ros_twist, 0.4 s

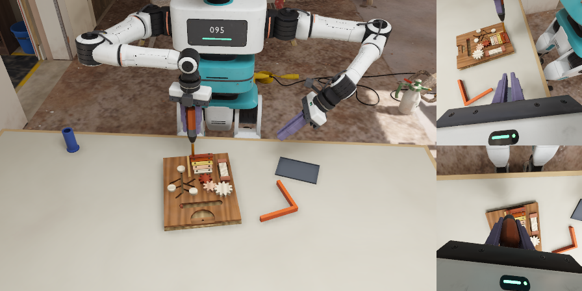R 354 -73 163, 0 -1 -100, 17 98 -1, 33. L 351 235 149, 0 -64 -77, -100 0 0, 10. Base. Camera 1364 76 975, -75 -4 -66, -6 100 0

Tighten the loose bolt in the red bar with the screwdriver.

right_twist: {linear: {x: 0.000, y: -0.003, z: 0.013}, angular: {x: 0.00, y: 0.00, z: 0.01}}
right_gripper: {position: 0.023}
left_twist: {linear: {x: 0.000, y: 0.000, z: 0.000}, angular: {x: 0.00, y: 0.00, z: 0.00}}
left_gripper: {position: 0.010}
cmd_vel: {linear: {x: 0.000, y: 0.000}, angular: {z: 0.000}}
